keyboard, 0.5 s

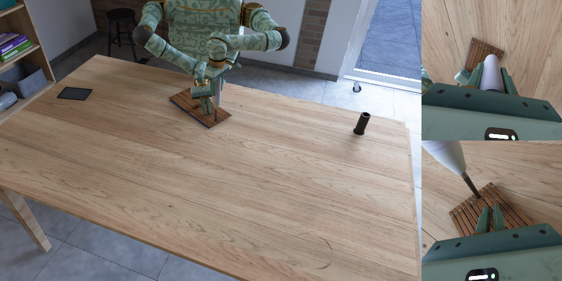R -12 919 1184, 19 64 -75, -97 0 -25, 10. L 30 768 1139, 0 100 0, -61 0 -79, 36. Base. Camera 948, 0 68 73, 100 -1 0

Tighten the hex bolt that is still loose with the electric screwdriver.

L> f2 w1 x10
